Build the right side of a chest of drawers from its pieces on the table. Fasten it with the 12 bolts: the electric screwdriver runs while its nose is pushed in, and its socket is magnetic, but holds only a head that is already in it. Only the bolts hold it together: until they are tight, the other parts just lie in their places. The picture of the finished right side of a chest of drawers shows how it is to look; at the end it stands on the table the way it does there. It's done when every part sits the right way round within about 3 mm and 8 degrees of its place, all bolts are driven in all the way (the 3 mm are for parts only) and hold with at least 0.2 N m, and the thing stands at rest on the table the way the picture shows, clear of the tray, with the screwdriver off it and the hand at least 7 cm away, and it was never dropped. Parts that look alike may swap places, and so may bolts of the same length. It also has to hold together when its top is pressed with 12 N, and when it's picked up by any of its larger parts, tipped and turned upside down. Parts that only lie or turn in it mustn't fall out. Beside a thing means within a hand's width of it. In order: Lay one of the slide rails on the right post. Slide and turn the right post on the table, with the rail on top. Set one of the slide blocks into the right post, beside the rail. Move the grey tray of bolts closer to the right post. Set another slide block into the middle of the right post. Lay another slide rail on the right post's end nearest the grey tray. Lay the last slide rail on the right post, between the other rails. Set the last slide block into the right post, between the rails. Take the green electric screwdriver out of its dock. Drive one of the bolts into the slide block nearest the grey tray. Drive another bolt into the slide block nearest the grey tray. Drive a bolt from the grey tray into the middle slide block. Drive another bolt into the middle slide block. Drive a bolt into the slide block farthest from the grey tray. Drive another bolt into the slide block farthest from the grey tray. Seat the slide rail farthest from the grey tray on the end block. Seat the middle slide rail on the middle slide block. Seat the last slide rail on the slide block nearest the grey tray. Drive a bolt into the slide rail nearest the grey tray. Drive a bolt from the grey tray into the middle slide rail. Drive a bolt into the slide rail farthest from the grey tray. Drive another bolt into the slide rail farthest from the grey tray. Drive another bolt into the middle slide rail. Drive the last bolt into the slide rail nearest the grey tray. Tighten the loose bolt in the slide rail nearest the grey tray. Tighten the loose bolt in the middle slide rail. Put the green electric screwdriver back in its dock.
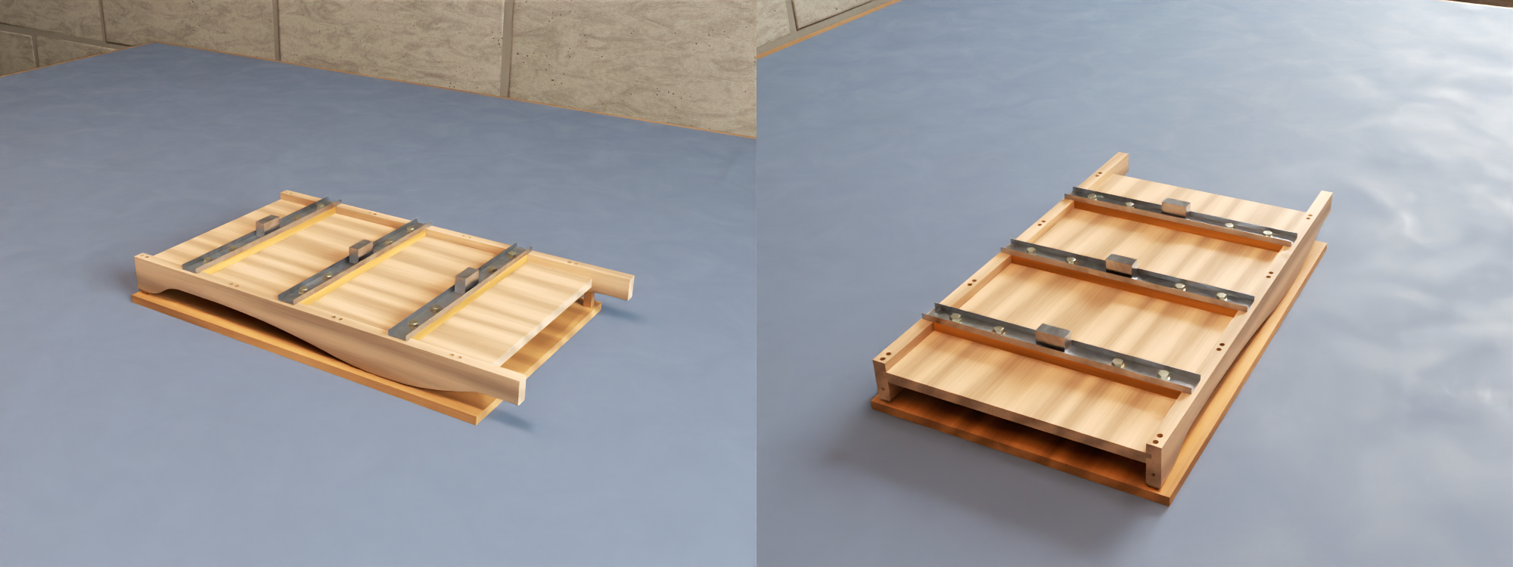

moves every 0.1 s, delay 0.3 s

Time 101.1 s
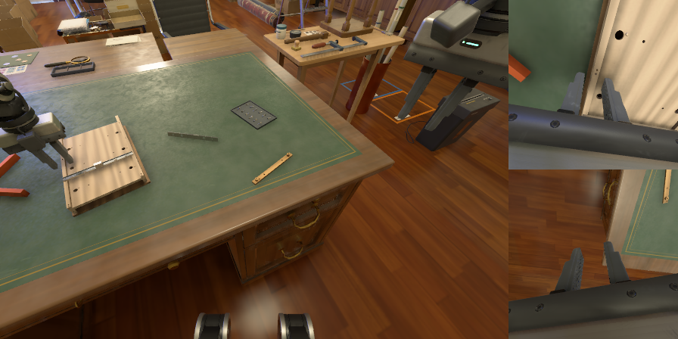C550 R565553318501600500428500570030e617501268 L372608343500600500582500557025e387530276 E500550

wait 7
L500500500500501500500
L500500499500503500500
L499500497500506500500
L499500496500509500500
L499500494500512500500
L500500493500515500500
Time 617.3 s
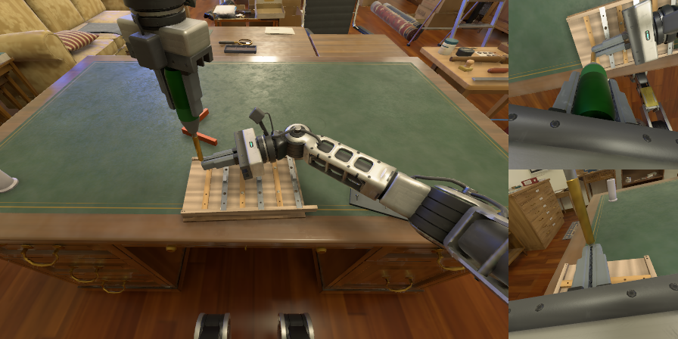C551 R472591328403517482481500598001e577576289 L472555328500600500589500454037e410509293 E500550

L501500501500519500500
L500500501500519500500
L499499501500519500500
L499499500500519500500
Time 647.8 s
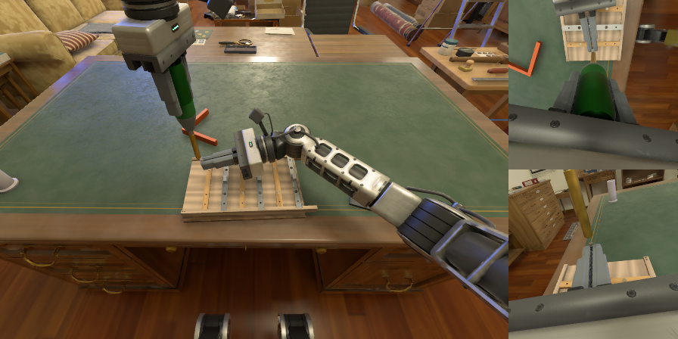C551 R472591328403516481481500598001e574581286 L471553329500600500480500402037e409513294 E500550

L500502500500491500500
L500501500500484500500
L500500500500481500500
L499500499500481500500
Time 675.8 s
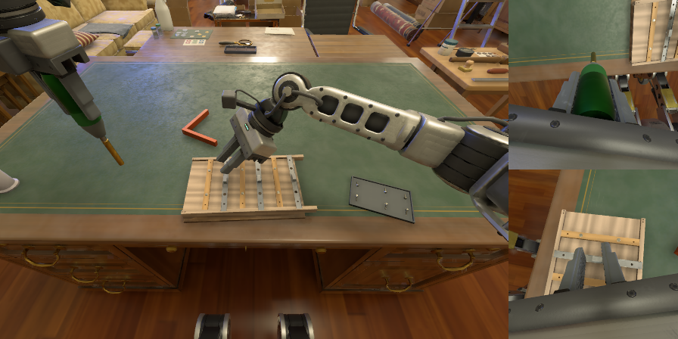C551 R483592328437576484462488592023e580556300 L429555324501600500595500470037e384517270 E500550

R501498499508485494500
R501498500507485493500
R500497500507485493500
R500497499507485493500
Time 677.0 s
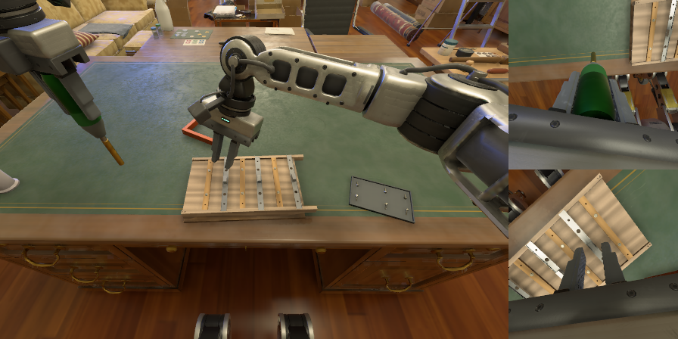C551 R483589328476596483410485540023e563542307 L429555324501600500595500470037e384517270 E500550

R500497501507485493500
R501498501507485493500
R501502502507487495500
R500507501506489496500
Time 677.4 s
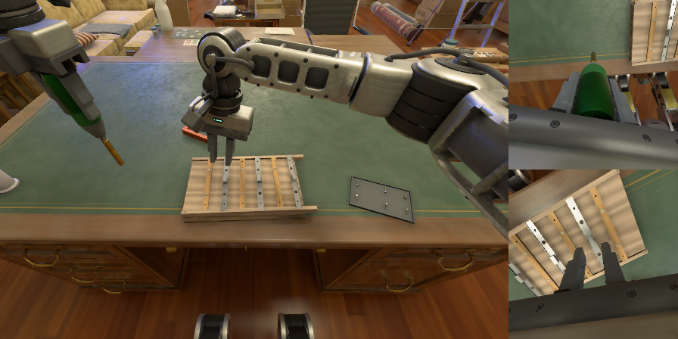C551 R483588328490599490402492517023e557538308 L429555324501600500595500470037e384517270 E500550

R500512501504492496500
R499516501502495497500
R499515501
R500511500
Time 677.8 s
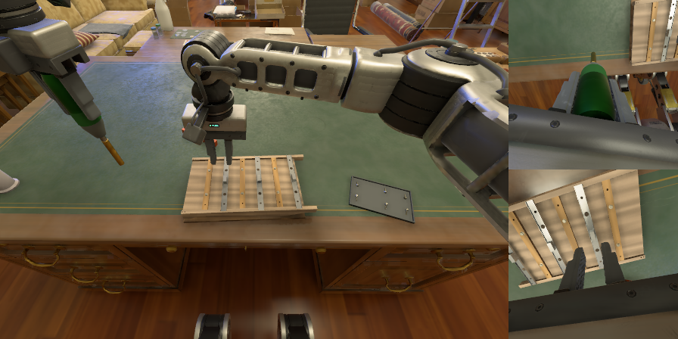C551 R483590329499600498400498498023e553535308 L429555324501600500595500470037e384517270 E500550

R501506500
R501503500
hold
hold
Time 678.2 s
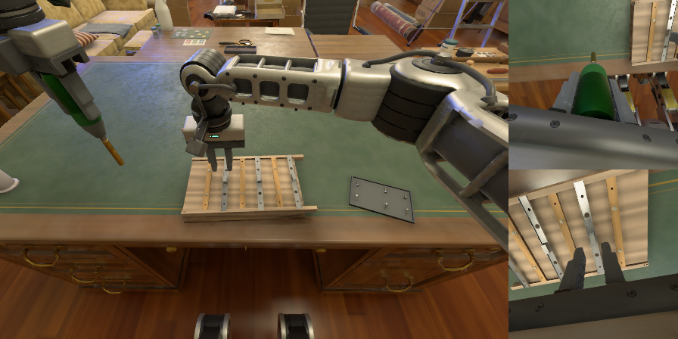C551 R483596329500600499400500495023e551537307 L429555324501600500595500470037e384517270 E500550

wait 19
R500502500
R500506500
R501512500
R501516500
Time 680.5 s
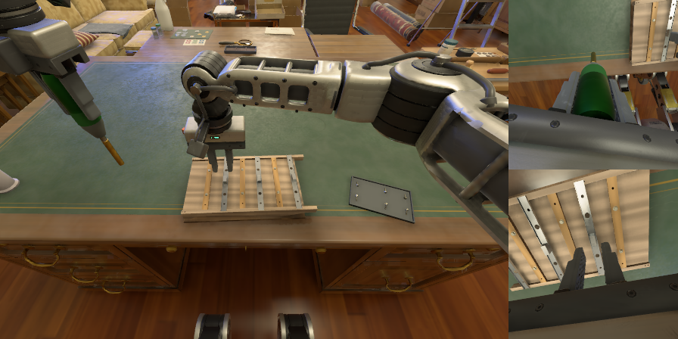C551 R483596329500600499400500495023e551538307 L429555324501600500595500470037e384517270 E500550

R500517500
R500516500
R499512500
R499508500
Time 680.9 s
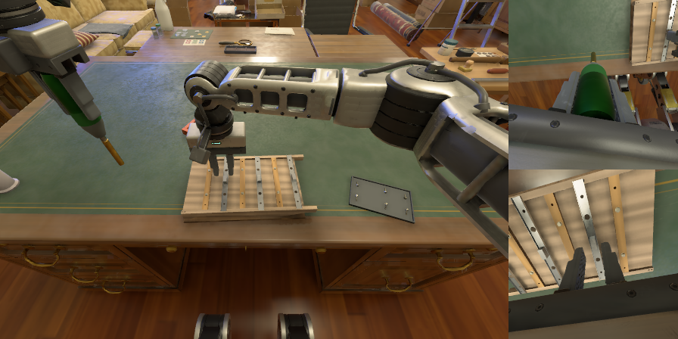C551 R483601329500600499400500495023e551540307 L429555324501600500595500470037e384517270 E500550

R500505500
R501503499
R501502499
R501501500
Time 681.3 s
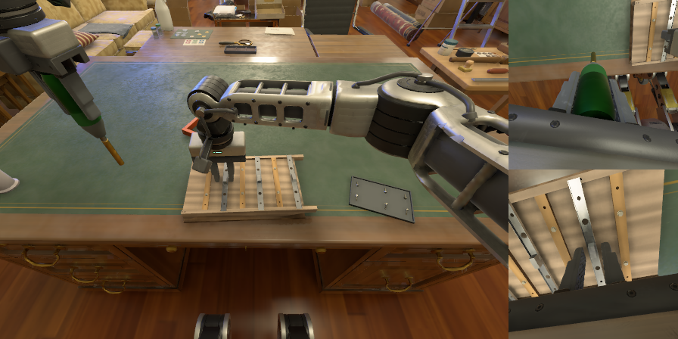C551 R483606329500600499400500495023e551543307 L429555324501600500595500470037e384517270 E500550

hold
R500500500500500500477
hold
hold
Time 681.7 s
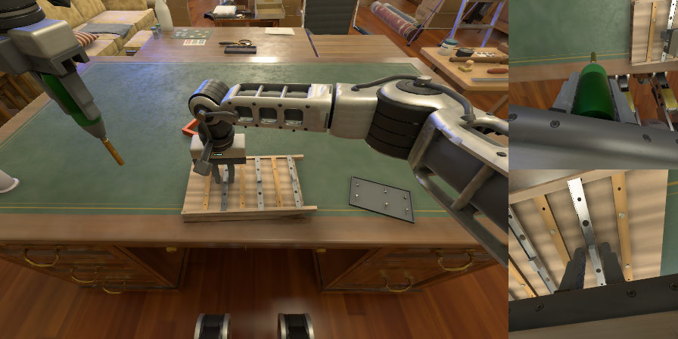C551 R483608329500600499400500495023e551543307 L429555324501600500595500470037e384517270 E500550

hold
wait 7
R500495500
R499488501
R495480501
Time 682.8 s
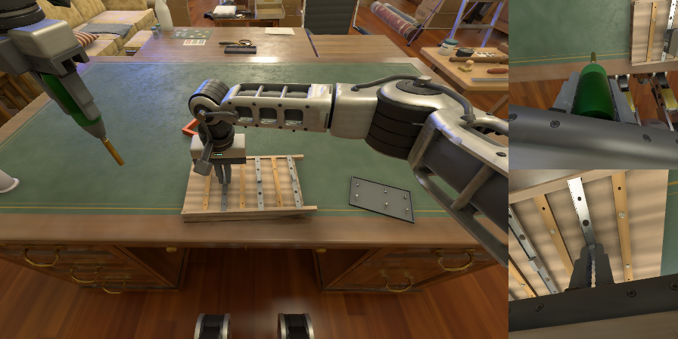C551 R483608329500600499400500495006e551543307 L429555324501600500595500470037e384517270 E500550

R489474500
R484475500
R481482499
R482493499
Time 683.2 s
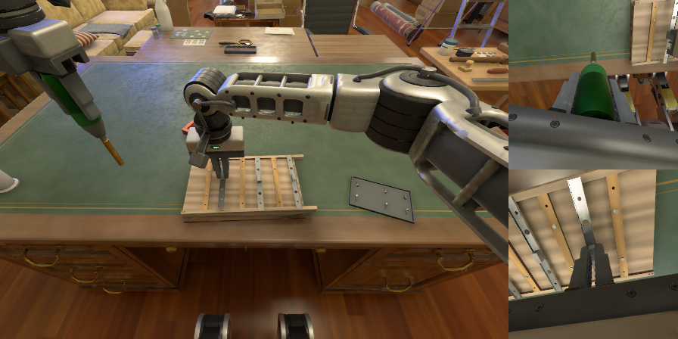C551 R482601329500600499400500495006e550541307 L429555324501600500595500470037e384517270 E500550

R486503498
R491509499
R497511500501500501500
R500508500
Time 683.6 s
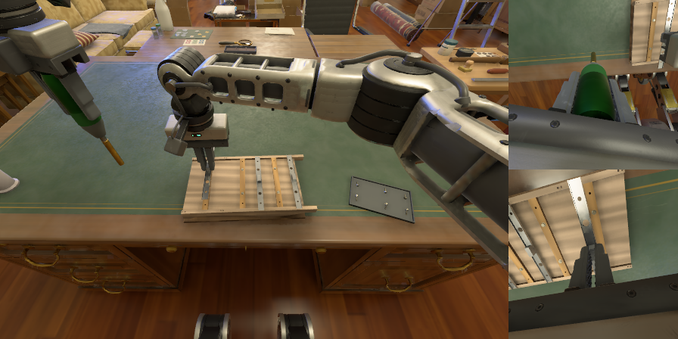C551 R474595329501600499400501495006e543537306 L429555324501600500595500470037e384517270 E500550

hold
hold
hold
R500500500
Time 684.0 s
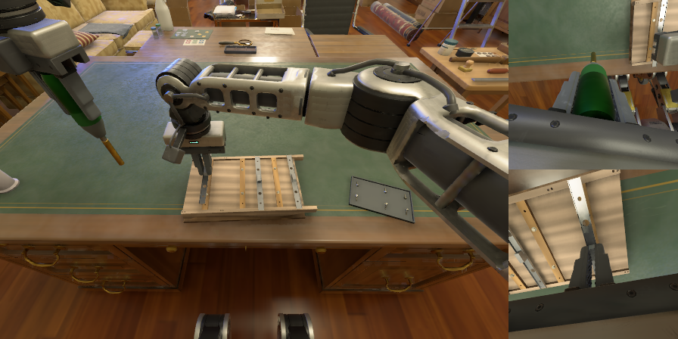C551 R473599329500600500400500495006e541539306 L429555324501600500595500470037e384517270 E500550

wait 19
R500503499
R500506499
R500510499
R500512499
R499511499501500500500
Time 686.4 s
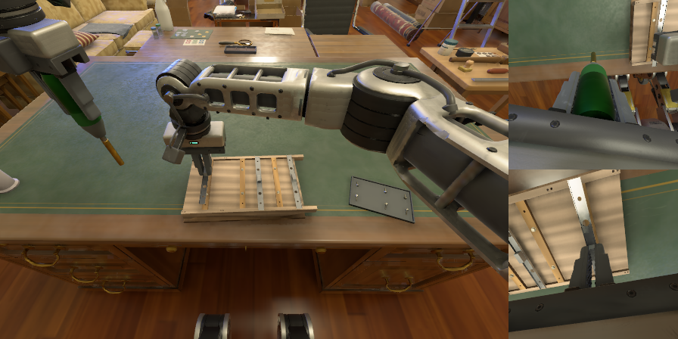C551 R473600329500600500400500495006e541539306 L429555324501600500595500470037e384517270 E500550

R499509500
R500506500
R500503500
R500502500
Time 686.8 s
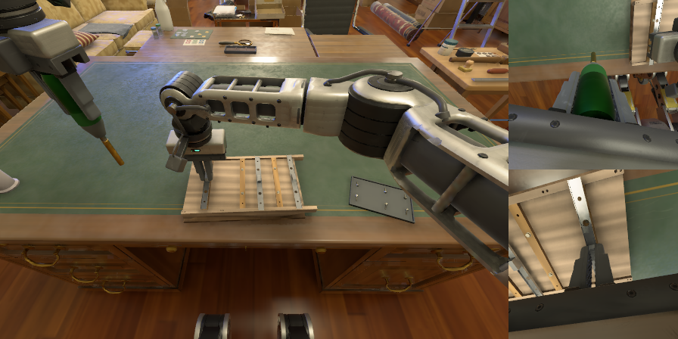C551 R472604328500600500400500495006e540542305 L429555324501600500595500470037e384517270 E500550

R499502500
R499502500
R499501499
R500501499
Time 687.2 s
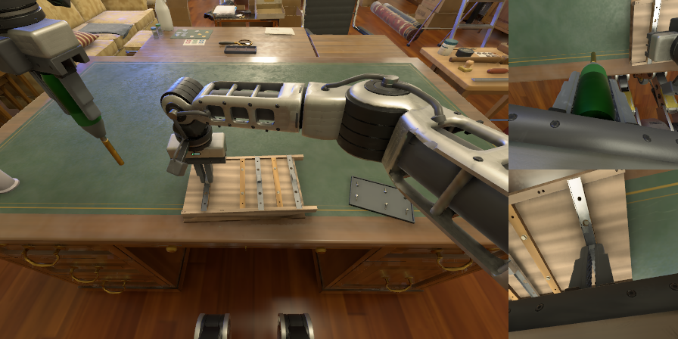C551 R472606328500600501400500495006e540543305 L429555324501600500595500470037e384517270 E500550

R500501499
R500502500
R500502501
R500502500
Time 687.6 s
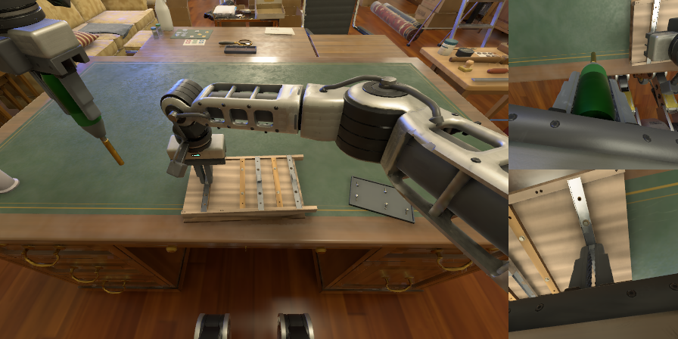C551 R472607328500600501400500495006e540543305 L429555324501600500595500470037e384517270 E500550

R500502498
R500502499
R501502500
R500502499
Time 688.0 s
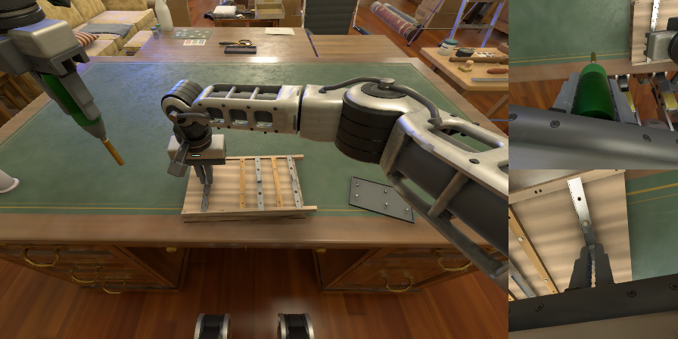C551 R472607329500600500400500495006e539543305 L429555324501600500595500470037e384517270 E500550

R499502499
R500502498
R501501499
R500501499
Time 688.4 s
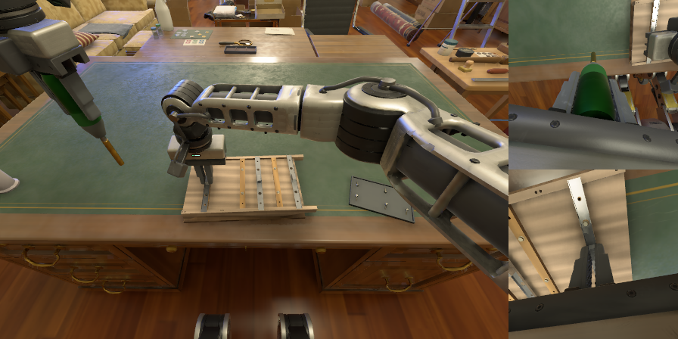C551 R472607329500600500400500495006e540543305 L429555324501600500595500470037e384517270 E500550

R499501500
hold
R500502499
hold
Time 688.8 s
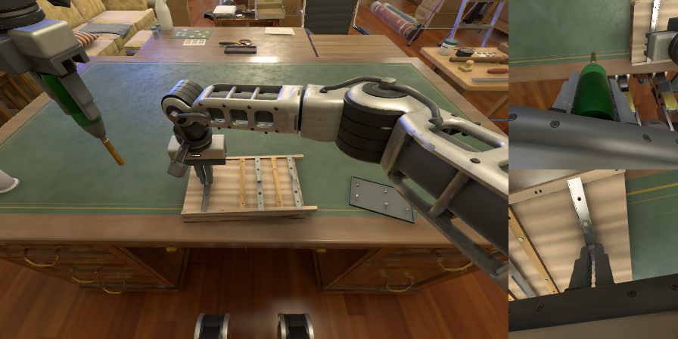C551 R472607328500600500400500495006e540543305 L429555324501600500595500470037e384517270 E500550

hold
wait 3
R500502499500500500515
R500502499500500500513
hold
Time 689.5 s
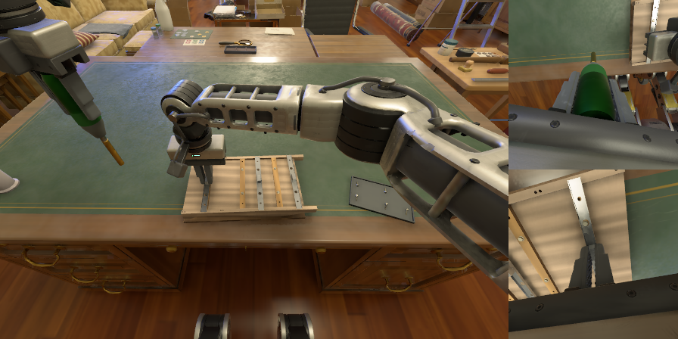C551 R472607329500600501400500495006e540543305 L429555324501600500595500470037e384517270 E500550

hold
hold
hold
hold
R501498500500500500504
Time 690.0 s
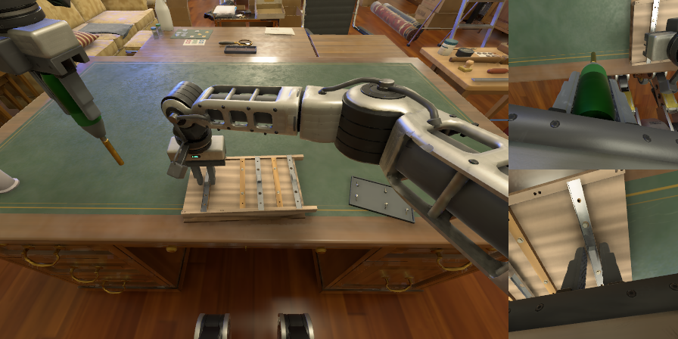C551 R472608328500600500400500495019e540543305 L429555324501600500595500470037e384517270 E500550

R501496500500500500516
R500491500
R499486500
R500482500
R501480499
R501481499
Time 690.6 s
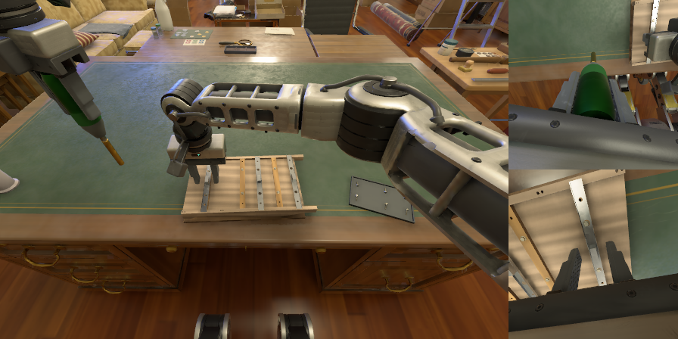C551 R472606328500600500400500495035e540542305 L429555324501600500595500470037e384517270 E500550

R501485500
R501491501
hold
hold
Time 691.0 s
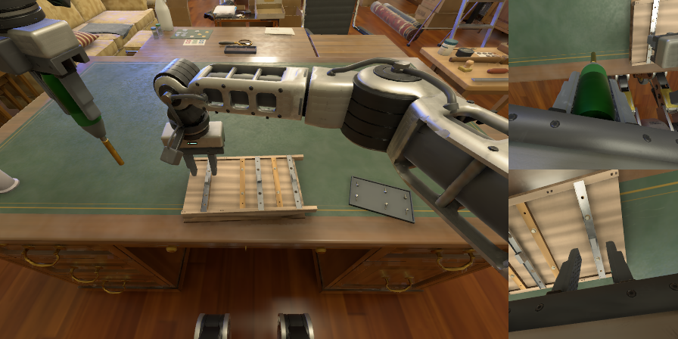C551 R472598328500600501400500495035e541538306 L429555324501600500595500470037e384517270 E500550

hold
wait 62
R500501499500500500492
R500504500
R500508500500500500492
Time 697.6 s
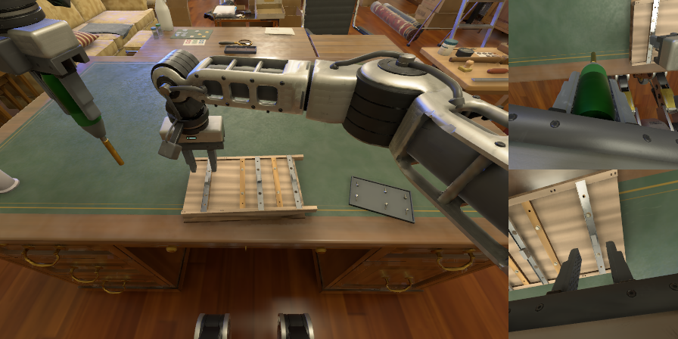C551 R472596328500600500400500495035e541537306 L429555324501600500595500470037e384517270 E500550

R500513501
R500517501
R500517500
R499515500
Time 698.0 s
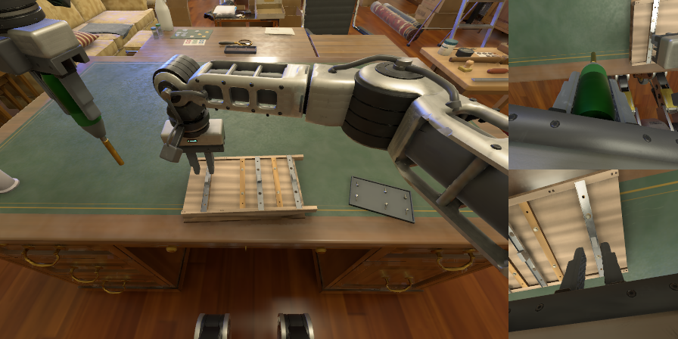C551 R472598328500600500400500495022e541538306 L429555324501600500595500470037e384517270 E500550

R499511501
R500508500
R499505499
R499503499
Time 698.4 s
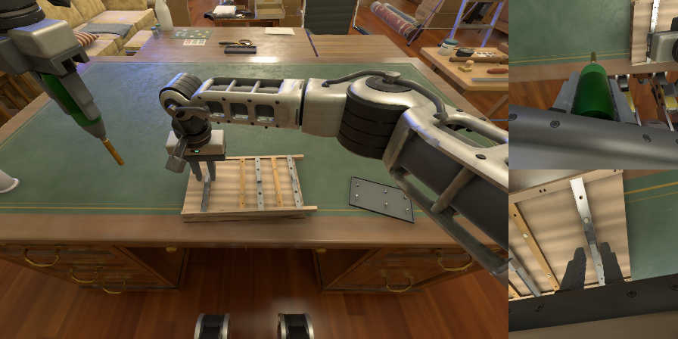C551 R472605329500600500400500495022e540542305 L429555324501600500595500470037e384517270 E500550

hold
hold
R500499500500500500478
hold
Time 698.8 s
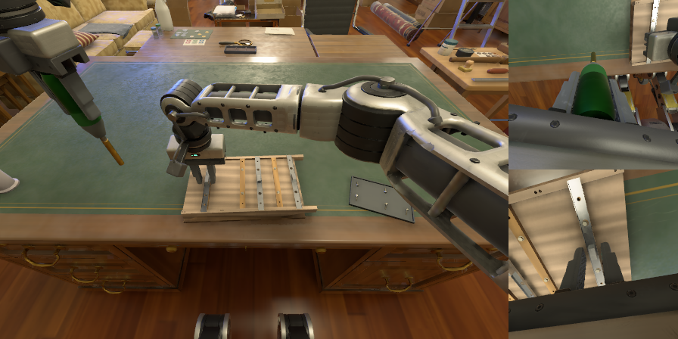C551 R472607328500600500400500495022e539543305 L429555324501600500595500470037e384517270 E500550

hold
hold
R500500500
hold
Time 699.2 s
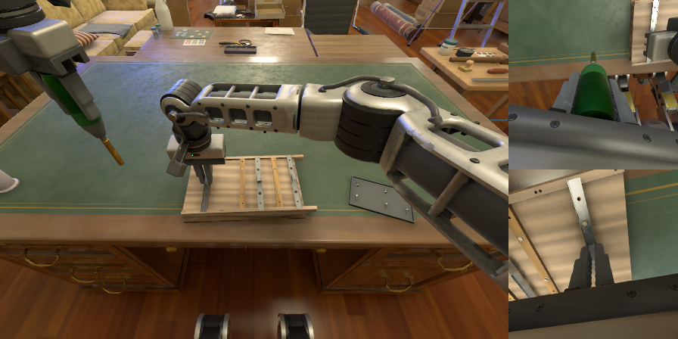C551 R472607329500600500400500495006e539543305 L429555324501600500595500470037e384517270 E500550

hold
R500501501
R501501501
R501501500
R501501499
R501501499
R502501500
R500501500
R499501500
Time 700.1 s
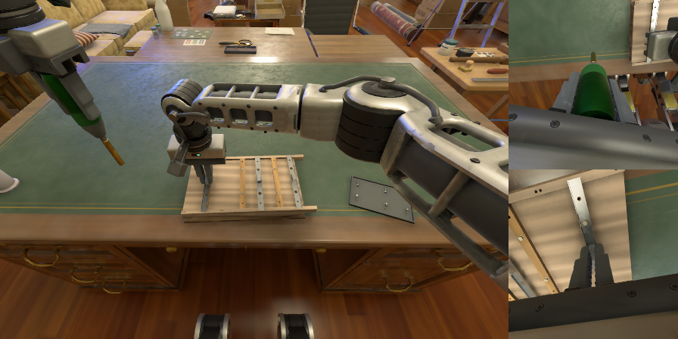C551 R472607329500600500400500495006e540543305 L429555324501600500595500470037e384517270 E500550

R500501500
hold
R500502500
R499502501
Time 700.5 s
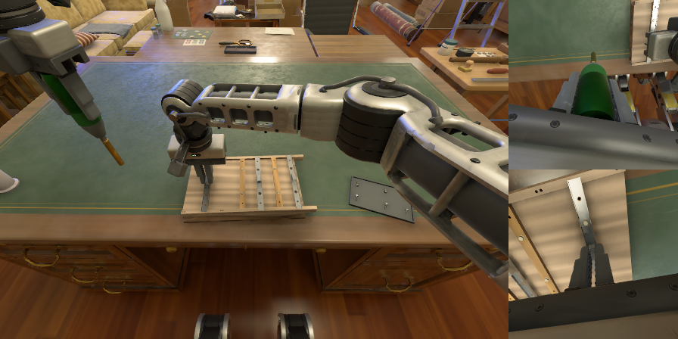C551 R472607329500600500400500495006e539543305 L429555324501600500595500470037e384517270 E500550

R499502500
R500502499
hold
hold
hold
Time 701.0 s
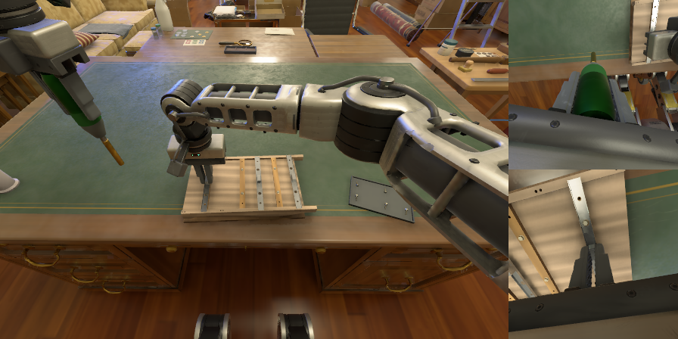C550 R472607329500600500400500495006e539543305 L429555324501600500595500470037e384517270 E500550

hold
hold
R500502499500500500515
R500502499500500500513
R500501500
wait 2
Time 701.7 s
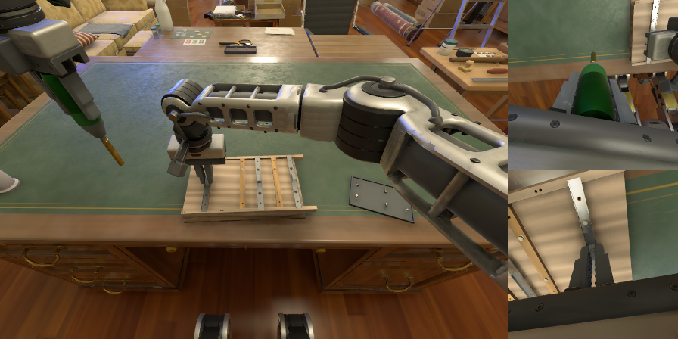C551 R472607329500600500400500495018e540543305 L429555324501600500595500470037e384517270 E500550

hold
R500498500
R500497499500500500505
R500492499500500500516
R500486500
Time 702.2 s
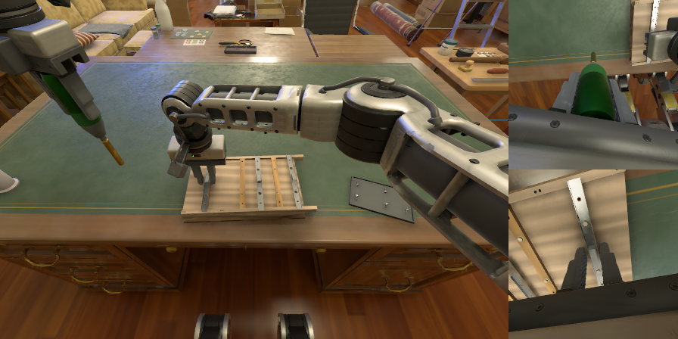C551 R472608329500600500400500495019e540543305 L429555324501600500595500470037e384517270 E500550

R500481500
R501479499
R501480499
R500485500
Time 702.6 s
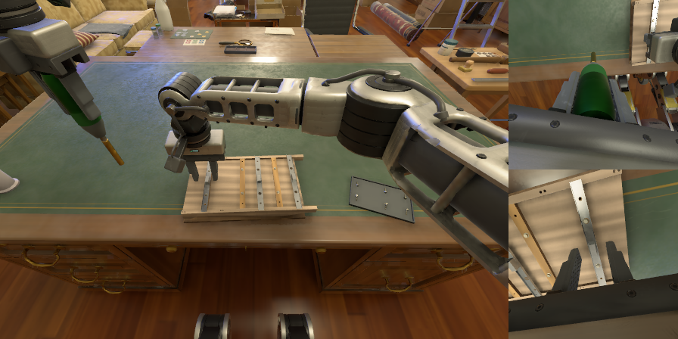C551 R472603328500600500400500495035e540541305 L429555324501600500595500470037e384517270 E500550

R499491501
R499496500
hold
hold
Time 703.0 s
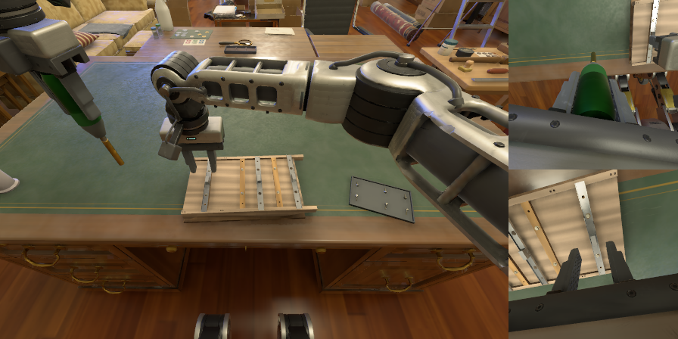C551 R472596328500600500400500495035e541537306 L429555324501600500595500470037e384517270 E500550

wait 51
R504499500500500500488
R510498500
R520495501
R530491501
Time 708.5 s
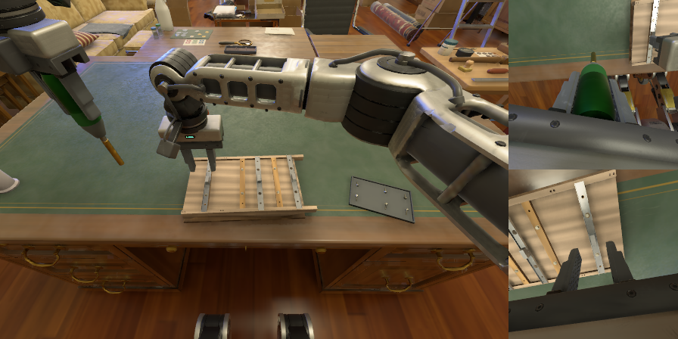C551 R472595328500600500400500495035e540537306 L429555324501600500595500470037e384517270 E500550

R539489502
R546488502e544498502
R547492501 Le501497499
R542499500
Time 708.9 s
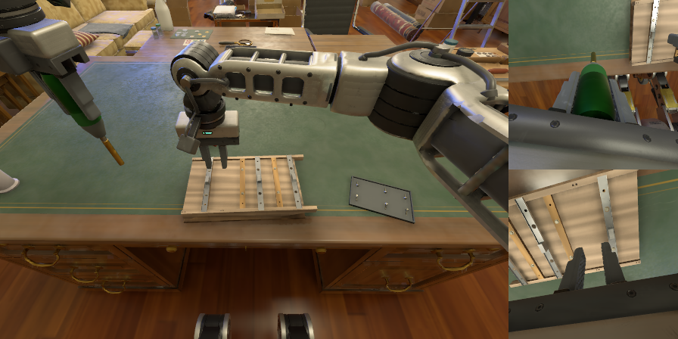C551 R482592329500600501400500495023e549535307 L429555324501600500595499470037e384517270 E500550

R531505500499500499500
R519513500
R510514501
R504512500
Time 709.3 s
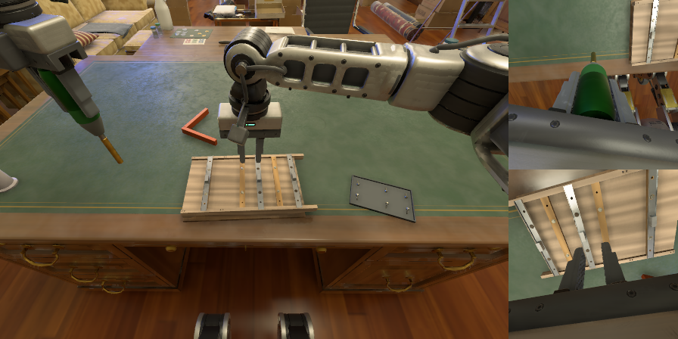C551 R501589330500600501400500495023e568534307 L429553324501600500595500470037e384515270 E500550

R501507500
R500503500
hold
hold
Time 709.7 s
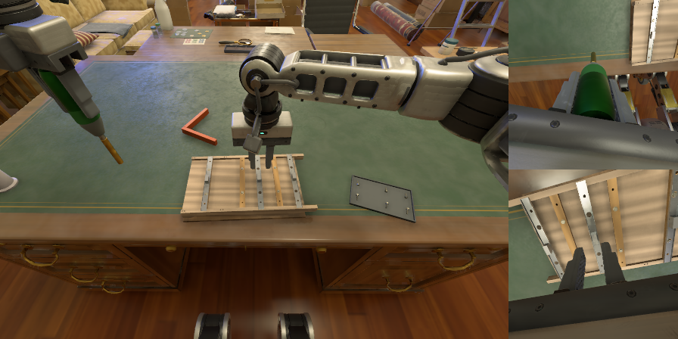C551 R505594330500600500400500495023e573536306 L429554324501600500595500470037e384515270 E500550

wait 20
R500501500
R499504500
R498508500
R498513500500499500500
R499517501
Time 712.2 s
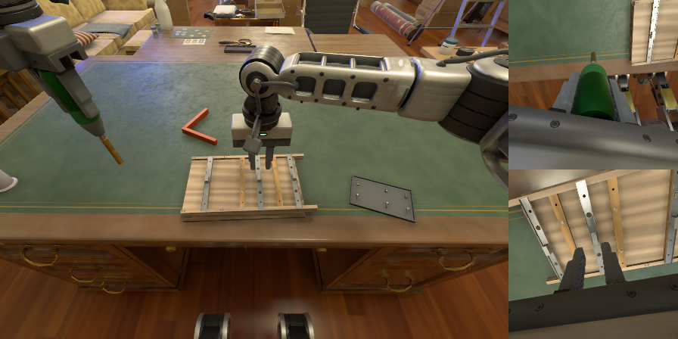C551 R505595330500600500400500495023e573537306 L429554324501600500595500470037e384515270 E500550

R499517501
R500515500
R500511499
R501508500
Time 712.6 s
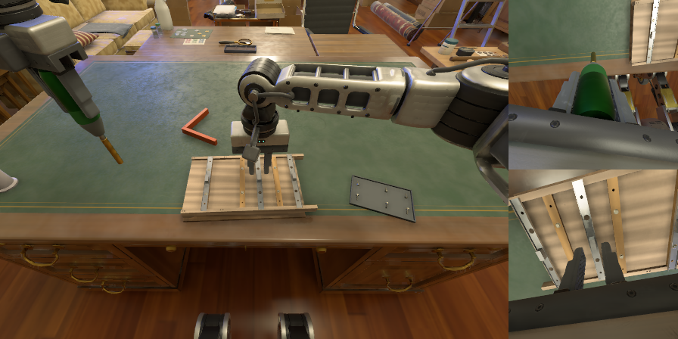C551 R504600330501600500400500494023e572539306 L429554324501600500595500470037e384515270 E500550

R501506500
R501504500
hold
hold
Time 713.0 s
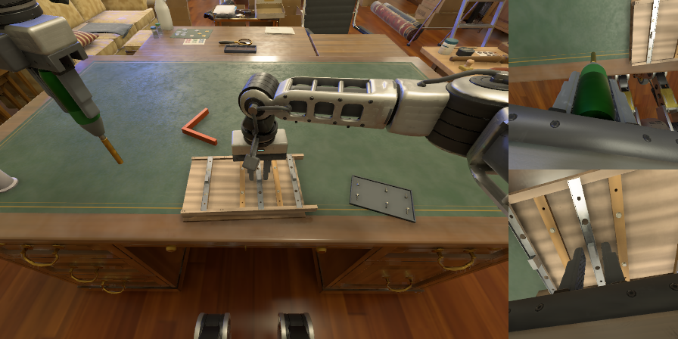C551 R504605330500600500400500494023e571542306 L429554324501600500595500470037e384515270 E500550

R500500500500500500476
hold
hold
hold
